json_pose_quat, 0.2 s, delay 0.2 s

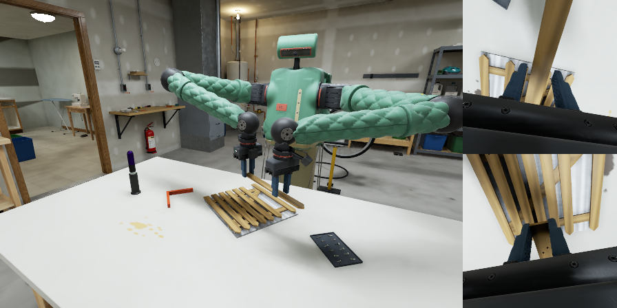R 660 -18 179, -2 1 -100, -86 51 2, 26. L 760 151 182, 0 0 -100, 86 -51 0, 39. Base. Camera 1445 339 539, -83 -46 -31, -48 87 0
{"right": {"position": [0.660, -0.018, 0.179], "rotation": [0.005, 0.497, -0.867, -0.010], "gripper": 0.026}, "left": {"position": [0.760, 0.151, 0.182], "rotation": [0.001, -0.868, -0.496, -0.001], "gripper": 0.039}, "base": [0.000, 0.000, 0.000]}

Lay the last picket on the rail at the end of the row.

{"right": {"position": [0.659, -0.019, 0.178], "gripper": 0.001}, "left": {"position": [0.760, 0.151, 0.194], "gripper": 0.038}}
